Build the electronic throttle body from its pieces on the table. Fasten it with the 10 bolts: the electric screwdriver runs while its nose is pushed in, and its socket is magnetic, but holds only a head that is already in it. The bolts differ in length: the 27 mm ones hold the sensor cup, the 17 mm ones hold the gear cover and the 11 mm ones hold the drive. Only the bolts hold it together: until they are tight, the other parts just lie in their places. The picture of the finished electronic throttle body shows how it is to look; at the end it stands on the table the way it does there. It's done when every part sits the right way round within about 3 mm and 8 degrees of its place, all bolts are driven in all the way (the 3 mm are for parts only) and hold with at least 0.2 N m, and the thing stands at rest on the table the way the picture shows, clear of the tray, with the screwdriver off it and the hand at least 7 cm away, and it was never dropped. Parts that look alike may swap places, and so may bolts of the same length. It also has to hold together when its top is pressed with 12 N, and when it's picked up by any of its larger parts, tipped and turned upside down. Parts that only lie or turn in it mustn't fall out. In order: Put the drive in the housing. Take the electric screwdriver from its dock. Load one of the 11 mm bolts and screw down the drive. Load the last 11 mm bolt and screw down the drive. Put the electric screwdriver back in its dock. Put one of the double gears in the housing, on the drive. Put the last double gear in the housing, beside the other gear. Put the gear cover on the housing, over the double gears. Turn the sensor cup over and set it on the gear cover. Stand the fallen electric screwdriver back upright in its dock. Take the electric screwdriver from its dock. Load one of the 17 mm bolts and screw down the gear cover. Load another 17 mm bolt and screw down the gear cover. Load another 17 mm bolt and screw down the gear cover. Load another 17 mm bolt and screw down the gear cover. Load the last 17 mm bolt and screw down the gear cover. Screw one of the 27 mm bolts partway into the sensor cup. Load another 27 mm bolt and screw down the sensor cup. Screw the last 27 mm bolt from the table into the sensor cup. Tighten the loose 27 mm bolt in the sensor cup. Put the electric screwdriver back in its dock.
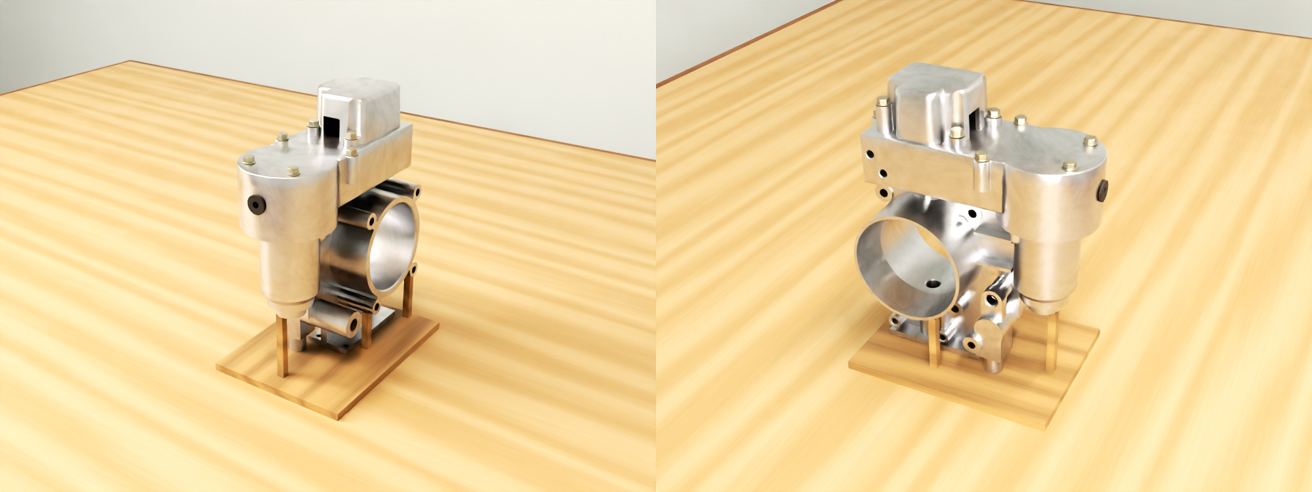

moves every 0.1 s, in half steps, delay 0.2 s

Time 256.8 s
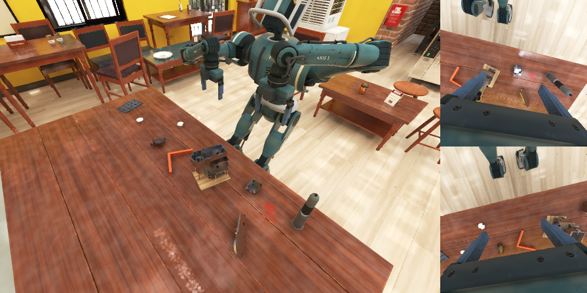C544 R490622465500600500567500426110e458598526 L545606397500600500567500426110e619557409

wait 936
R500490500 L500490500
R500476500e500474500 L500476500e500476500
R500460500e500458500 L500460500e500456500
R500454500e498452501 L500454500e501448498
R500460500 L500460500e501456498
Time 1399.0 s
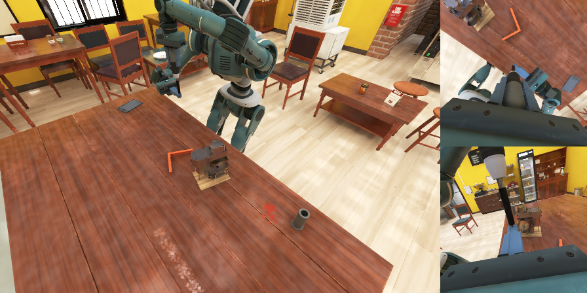C544 R451625465567510426426500433000e420644577 L450587465500600499409501541030e510547423

hold
hold
hold
hold
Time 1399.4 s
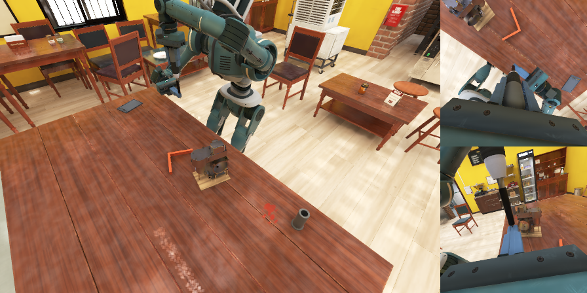C544 R451625465567510426426500433000e420644577 L450587465500600499409501541030e510547423

hold
hold
hold
hold
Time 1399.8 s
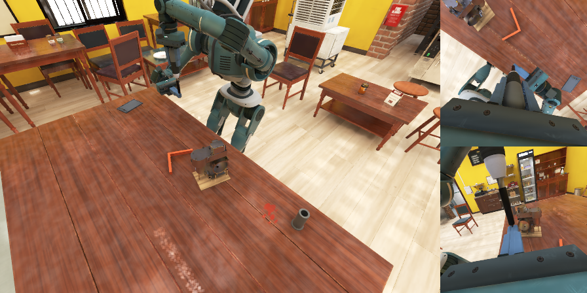C544 R451625465567510426426500433000e420644577 L450587465500600499409501541030e510547423

hold
hold
hold
hold
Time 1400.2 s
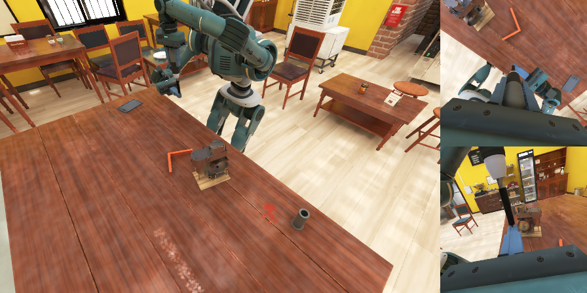C544 R451625465567510426426500433000e420644577 L450587465500600499409501541030e510547423

hold
hold
L500498500
hold
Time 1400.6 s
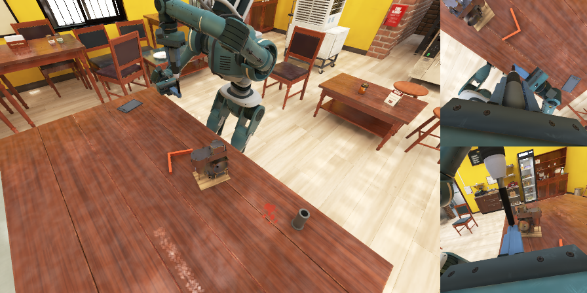C544 R451625465567510426426500433000e420644577 L450587465500600499409501541030e510547423

hold
hold
hold
hold
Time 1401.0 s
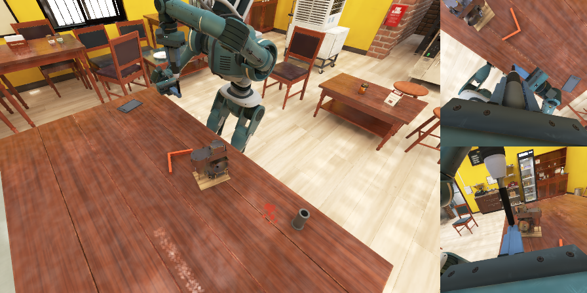C544 R451625465567510426426500433000e420644577 L450587465500600499409501541030e510547423

hold
hold
hold
hold
